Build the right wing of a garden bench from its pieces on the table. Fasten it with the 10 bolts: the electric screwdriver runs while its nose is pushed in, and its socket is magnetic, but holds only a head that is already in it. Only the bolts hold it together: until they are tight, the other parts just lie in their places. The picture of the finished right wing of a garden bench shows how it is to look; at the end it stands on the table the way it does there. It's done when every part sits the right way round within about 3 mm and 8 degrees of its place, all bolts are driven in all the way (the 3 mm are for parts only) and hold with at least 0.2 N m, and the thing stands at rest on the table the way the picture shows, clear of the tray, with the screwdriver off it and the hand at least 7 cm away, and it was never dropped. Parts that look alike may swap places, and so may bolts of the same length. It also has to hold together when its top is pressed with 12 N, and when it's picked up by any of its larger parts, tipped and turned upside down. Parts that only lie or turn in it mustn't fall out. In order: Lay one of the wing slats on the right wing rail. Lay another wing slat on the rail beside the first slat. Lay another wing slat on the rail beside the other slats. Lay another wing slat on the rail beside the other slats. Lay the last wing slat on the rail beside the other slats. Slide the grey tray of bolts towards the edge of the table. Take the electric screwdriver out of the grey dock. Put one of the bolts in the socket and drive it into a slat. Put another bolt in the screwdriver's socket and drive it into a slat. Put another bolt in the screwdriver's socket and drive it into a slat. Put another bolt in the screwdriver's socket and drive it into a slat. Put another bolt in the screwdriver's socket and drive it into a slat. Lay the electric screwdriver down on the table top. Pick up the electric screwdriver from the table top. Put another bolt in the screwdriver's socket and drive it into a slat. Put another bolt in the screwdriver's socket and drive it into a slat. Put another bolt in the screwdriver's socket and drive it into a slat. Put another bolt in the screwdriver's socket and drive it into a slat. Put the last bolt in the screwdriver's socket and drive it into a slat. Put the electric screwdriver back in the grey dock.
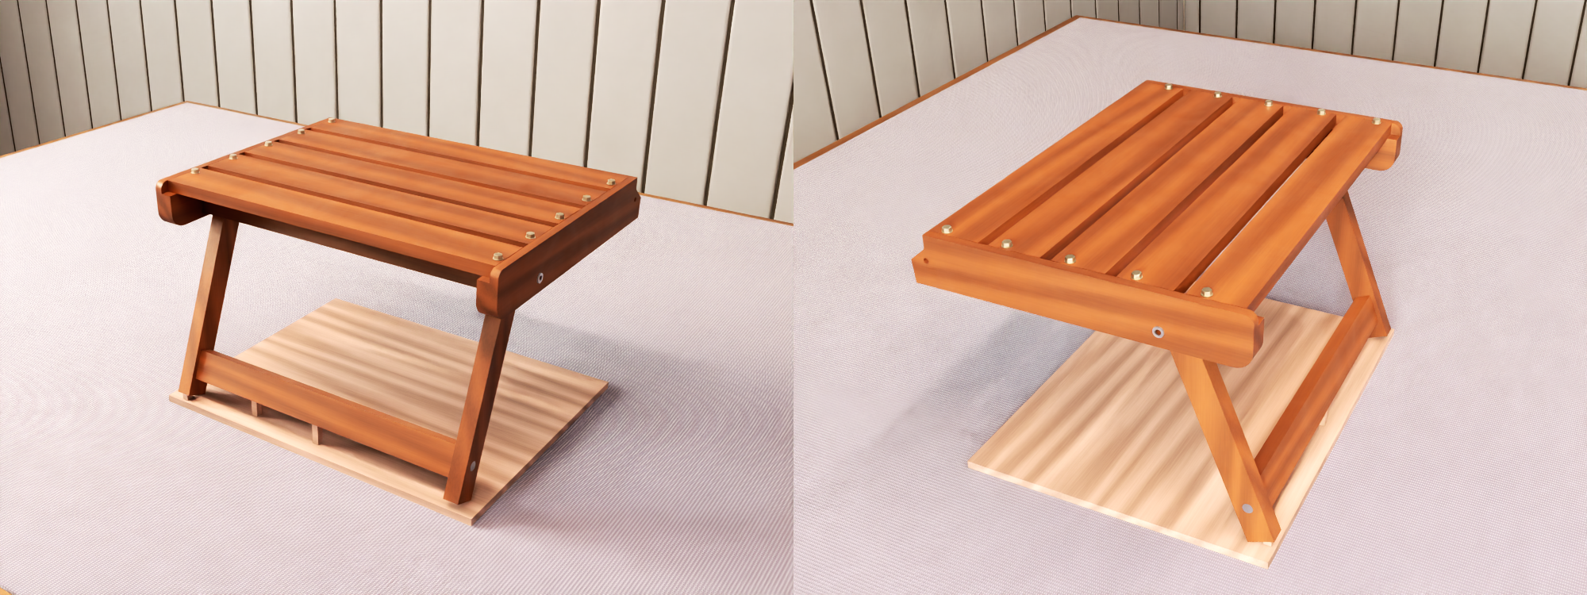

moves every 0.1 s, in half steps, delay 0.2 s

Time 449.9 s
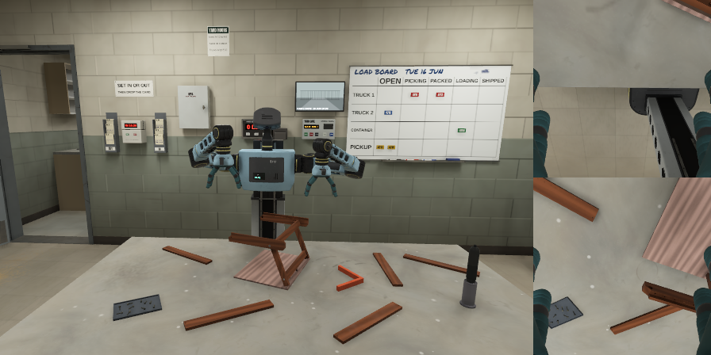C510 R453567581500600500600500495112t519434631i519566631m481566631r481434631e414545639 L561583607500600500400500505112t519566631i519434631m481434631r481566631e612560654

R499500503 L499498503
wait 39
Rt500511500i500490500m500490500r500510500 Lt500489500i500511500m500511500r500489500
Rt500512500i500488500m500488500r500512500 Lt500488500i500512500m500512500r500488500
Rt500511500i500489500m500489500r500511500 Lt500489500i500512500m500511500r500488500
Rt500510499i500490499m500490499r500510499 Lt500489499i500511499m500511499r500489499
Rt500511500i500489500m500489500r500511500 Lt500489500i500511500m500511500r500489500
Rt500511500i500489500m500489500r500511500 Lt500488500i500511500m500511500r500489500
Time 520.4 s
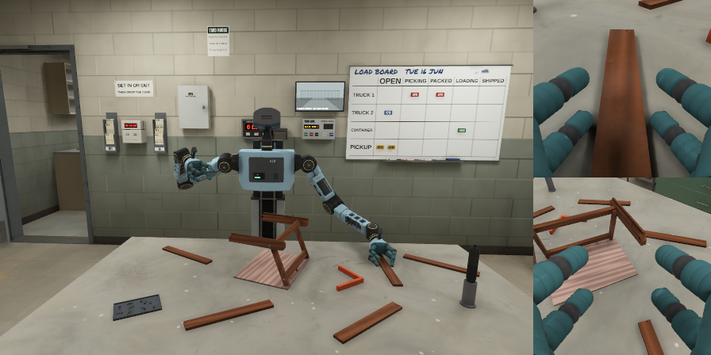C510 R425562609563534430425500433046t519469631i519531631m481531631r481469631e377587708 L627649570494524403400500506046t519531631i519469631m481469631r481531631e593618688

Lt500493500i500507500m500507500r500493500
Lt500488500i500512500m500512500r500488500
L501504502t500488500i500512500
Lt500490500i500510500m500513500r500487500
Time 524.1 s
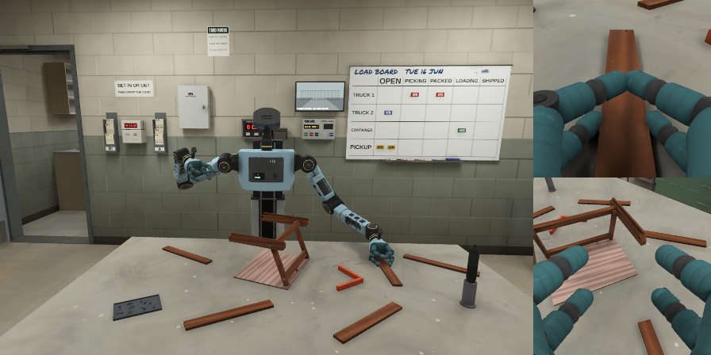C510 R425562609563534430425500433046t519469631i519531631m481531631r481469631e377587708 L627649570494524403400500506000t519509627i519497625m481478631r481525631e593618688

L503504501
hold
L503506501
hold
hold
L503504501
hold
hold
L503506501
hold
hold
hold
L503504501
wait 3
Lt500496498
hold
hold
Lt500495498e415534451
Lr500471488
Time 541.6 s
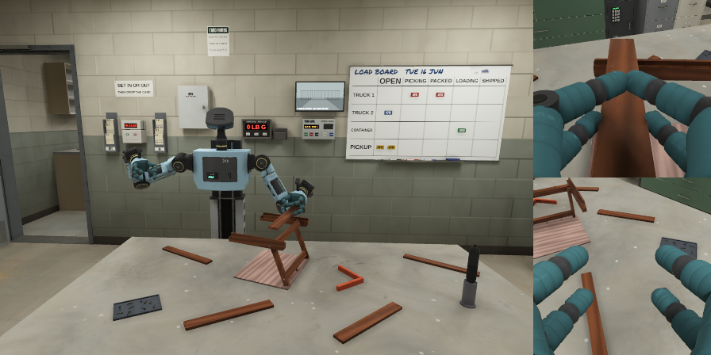C510 R360562611562534430425500434046t519469631i519531631m481531631r481469631e311587710 L523592567459520411409496541000t519509627i519497625m481478631r481525631e525618680

L501518502
hold
L499502503
hold
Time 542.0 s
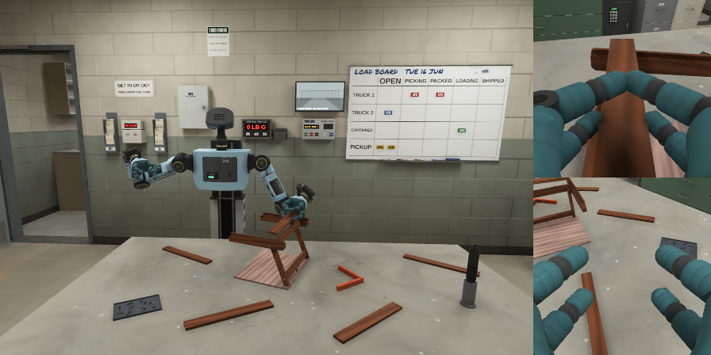C510 R360562611562534430425500434046t519469631i519531631m481531631r481469631e311587710 L523596567458520411409494541000t519509627i519497625m481478631r481525631e524619681

hold
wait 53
L503500501
L506500500
L512502497
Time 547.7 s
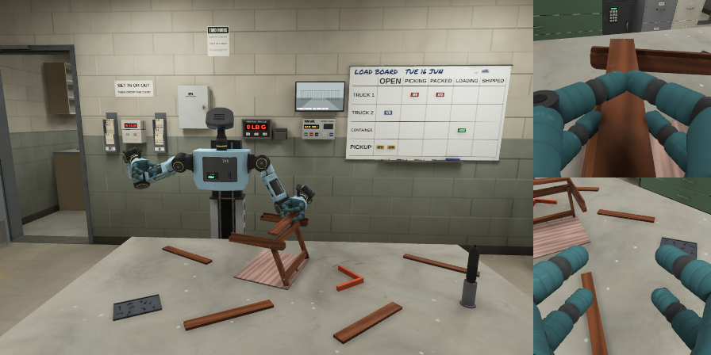C510 R360562611562534430425500434046t519469631i519531631m481531631r481469631e311587710 L523597567458520411409494541000t519509627i519497625m481478631r481525631e524619681

L518504492501498502500
L526508489
L528510488
L524512490
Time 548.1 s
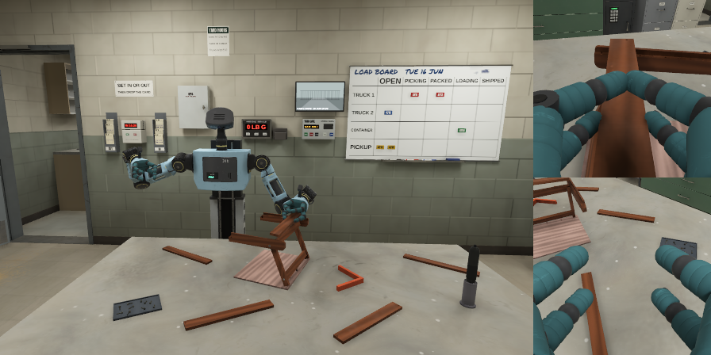C510 R360562611562534430425500434046t519469631i519531631m481531631r481469631e311587710 L525597565459520411409493541000t519509627i519497625m481478631r481525631e524619680

L515510494
L506510498
L502510499
hold
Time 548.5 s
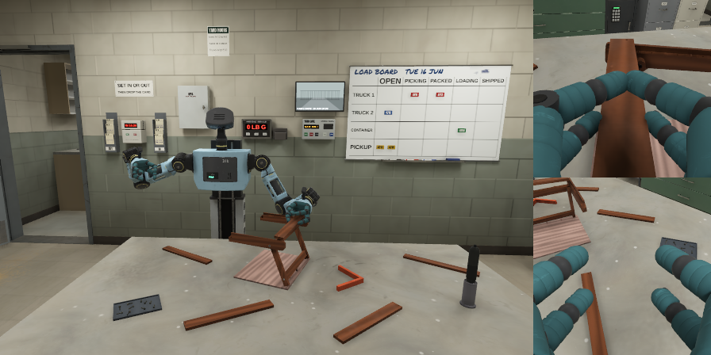C510 R360562611562534430425500434046t519469631i519531631m481531631r481469631e311587710 L528600564459520411409493541000t519509627i519497625m481478631r481525631e525618678

L500504500
L499500498
hold
L497498499
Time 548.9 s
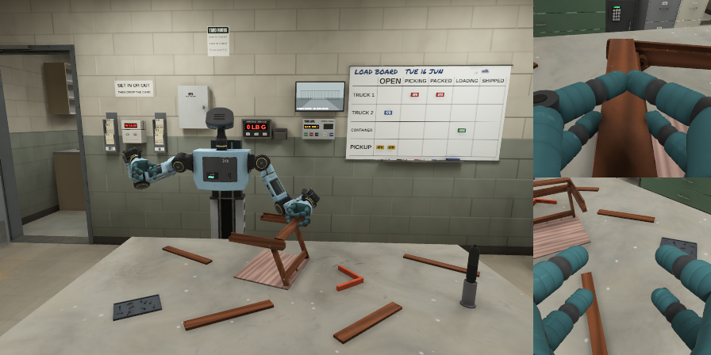C510 R360562611562534430425500434046t519469631i519531631m481531631r481469631e311587710 L528601563459520411409493540000t519509627i519497625m481478631r481525631e524618678

hold
hold
hold
hold
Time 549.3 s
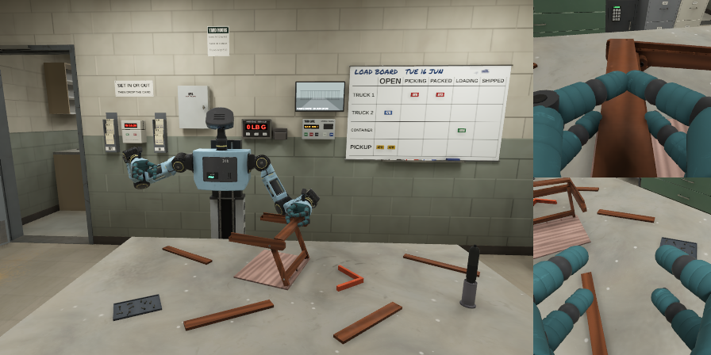C510 R360562611562534430425500434046t519469631i519531631m481531631r481469631e311587710 L528601563459520411409493540000t519509627i519497625m481478631r481525631e524618678

hold
hold
hold
hold
hold
hold
L500498500
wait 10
L500500500
L500502500
L498506501498500501500
L499508503
L501508502498500501500
L500508500498500501500
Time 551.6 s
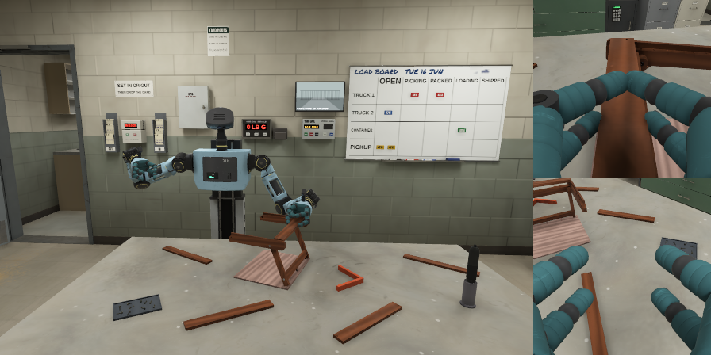C510 R360562611562534430425500434046t519469631i519531631m481531631r481469631e311587710 L528601563459520411409493540000t519509627i519497625m481478631r481525631e524618678

L500506500496500502500
L498506501
L498506501
hold
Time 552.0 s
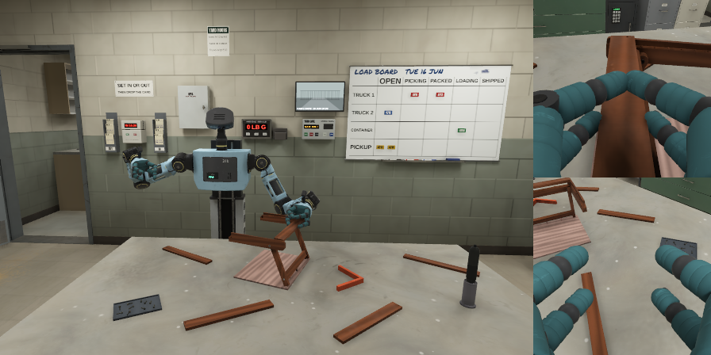C510 R360562611562534430425500434046t519469631i519531631m481531631r481469631e311587710 L528603563459518411409493541000t519509627i519497625m481478631r481525631e523619678

hold
hold
L500500500
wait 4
L501500502
hold
hold
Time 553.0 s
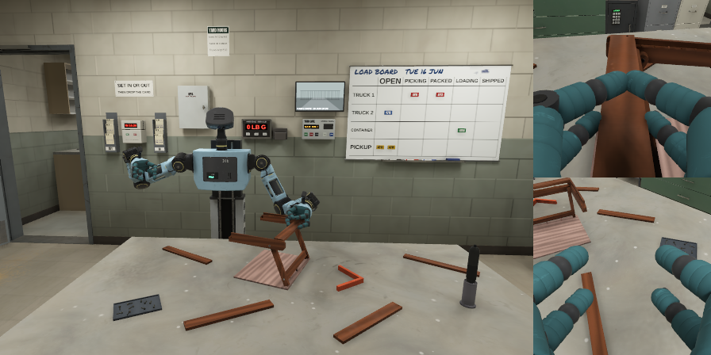C510 R360562611562534430425500434046t519469631i519531631m481531631r481469631e311587710 L528603563459518411409493541000t519509627i519497625m481478631r481525631e523619679

Lt500496498r500473489
Lt500502501i500498501m500518494r500481494
Lt500515504i500482505m500501499r500497499
Lt500524504i500471506m500490500r500508500
Lt500522503i500472505m500488500r500510500
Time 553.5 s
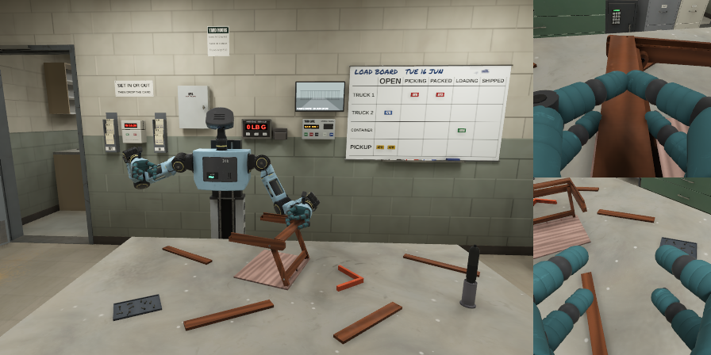C510 R360562611562534430425500434046t519469631i519531631m481531631r481469631e311587710 L528603563459518411409493541001t519512628i519494626m481477631r481525631e523619679

Li500481502m500488500r500510500
Lm500494500r500506500
Lr500502500
hold
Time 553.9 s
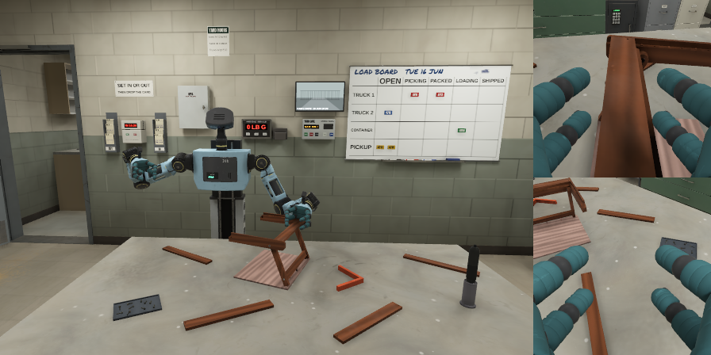C510 R360562611562534430425500434046t519469631i519531631m481531631r481469631e311587710 L528603563459518411409493541048t519533631i519468631m481466631r481534631e523619679

Lm500501500
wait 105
R503502501
R507510501 L501494502
R514526498499496498500 L501488502i500501500m500501500r500499500
R524546496499494498500 L501476502
R536566492497492499500 L498464505t500498500i500503500m500503500r500497500
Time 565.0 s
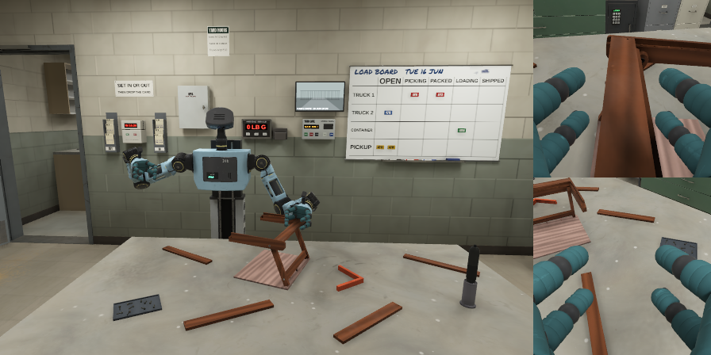C510 R360563610563534430425500434046t519469631i519531631m481531631r481469631e312588710 L528603563459518411409493541051t519534631i519466631m481466631r481535631e523619679

R546584490497490497500 L493452509500502500500t500494499i500508499m500508499r500492499
R552598489497488497500 L487442521501506497500t500490498i500515497m500514497r500485497
R554606488497488497500 L477434533503510497500t500487498i500519496m500519496r500481496
R556608490497488497500e512520504 L464432550502516495500t500503501i500496501m500497501r500503501
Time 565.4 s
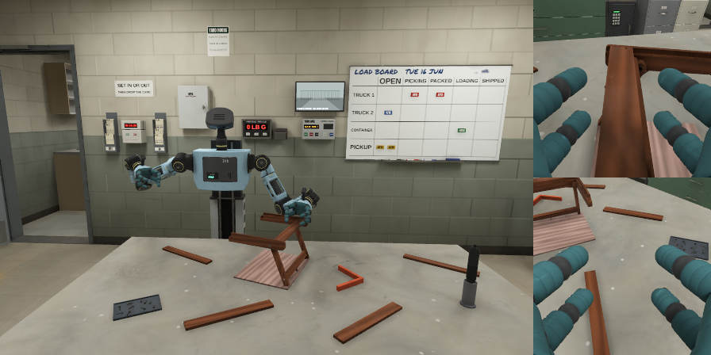C510 R367575609567532433429501430046t519469631i519531631m481531631r481469631e314592712 L527597564458518411409493541043t519530631i519470631m481470631r481530631e525617678

R556608490497488497500 L453432563503520492500m500491502
R556606490497488497500 L444434573503524492500
R556606488497488497500 L438436580505526491500
R557606485498488496500 L434438582505526491500
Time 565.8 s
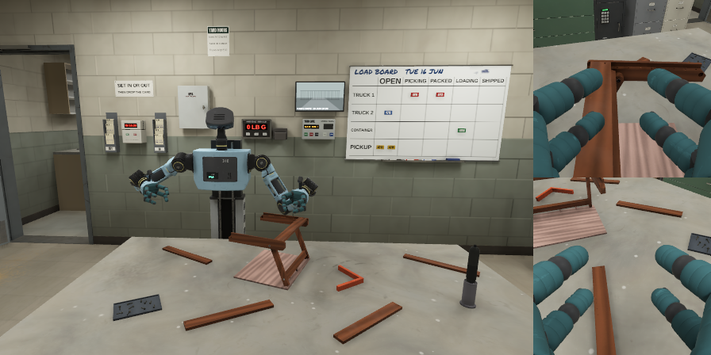C510 R377593606572529437434500425046t519469631i519531631m481531631r481469631e317597712 L521586572452521415413495548040t519529631i519473631m481473630r481527631e529615680

R557608485498488496500 L434438582505526491500
R557606485497488497500 L432438581505526491500
R557606485497488497500 L434438582507528491500
R555602486497490499500 L437442578507526491500
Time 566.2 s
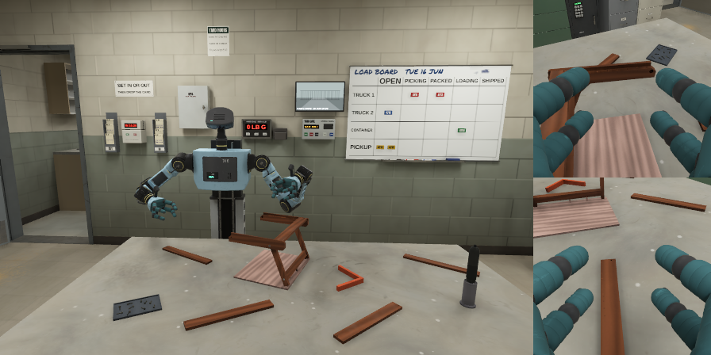C510 R386611603577526442440501420046t519469631i519531631m481531631r481469631e323606708 L510575585442527423420498560046t519531631i519469631m481469631r481531631e533613682

R548598486499492498500 L445448571505524491500
R538588488500494500500 L455458558504520494500
R530574490 L466470542503516497500
R520556492 L477482529
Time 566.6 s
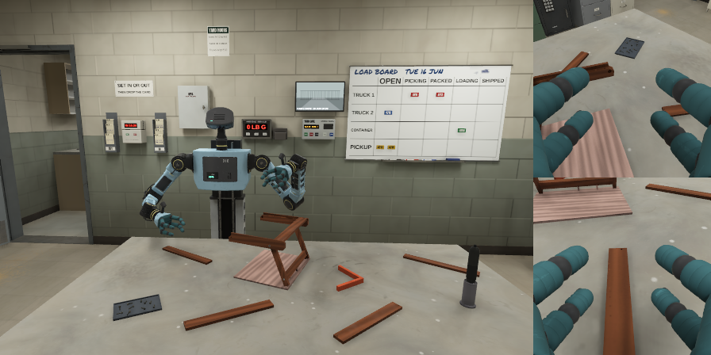C510 R394627601580524446444500417046t519469631i519531631m481531631r481469631e330613705 L500567597434532432428500569046t519531631i519469631m481469631r481531631e537610681

R513540495500500500500
R507524497
hold
L499498503
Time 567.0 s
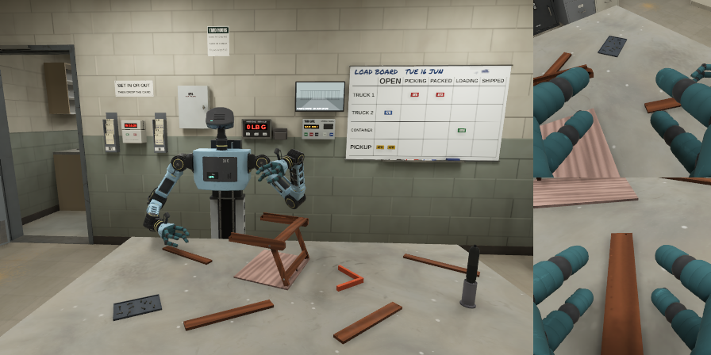C510 R399638599581524447445500416046t519469631i519531631m481531631r481469631e337618702 L496563603431534437432500574046t519531631i519469631m481469631r481531631e539608680

hold
R499500503
hold
hold
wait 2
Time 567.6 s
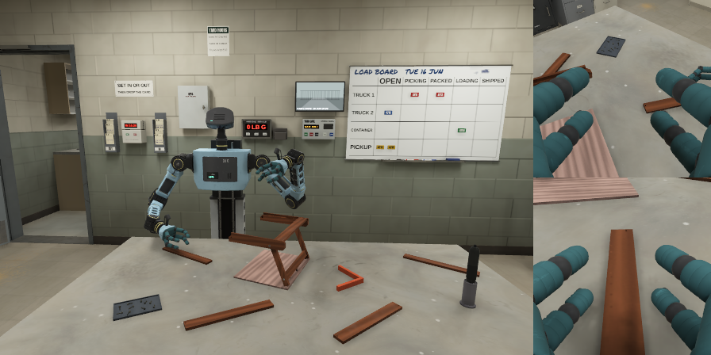C510 R399639599581524447445500416046t519469631i519531631m481531631r481469631e337618702 L495563603430534437433500574046t519531631i519469631m481469631r481531631e539608679

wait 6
R501500502
R499506503
R499514503
R501522502
R501528502
R501532502
R501532502
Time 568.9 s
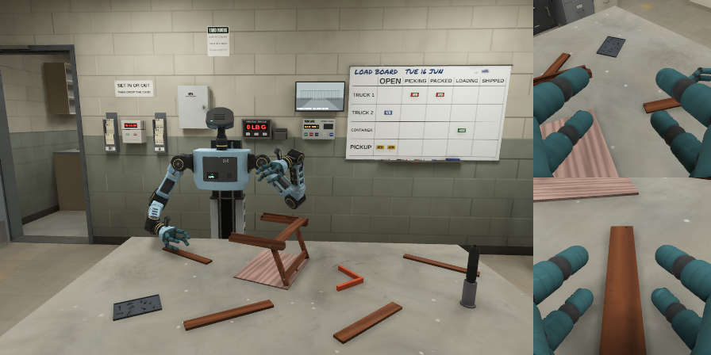C510 R399641599581524447445500416046t519469631i519531631m481531631r481469631e338619702 L495563603430534437433500574046t519531631i519469631m481469631r481531631e539608679

R501528502
R501520502
R500514500
R498508501
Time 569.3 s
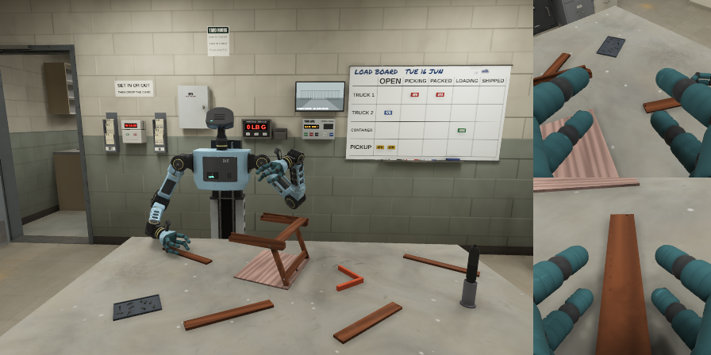C510 R399647599581524447445500416046t519469631i519531631m481531631r481469631e341620702 L495563603430534437433500574046t519531631i519469631m481469631r481531631e539608679

hold
hold
hold
hold
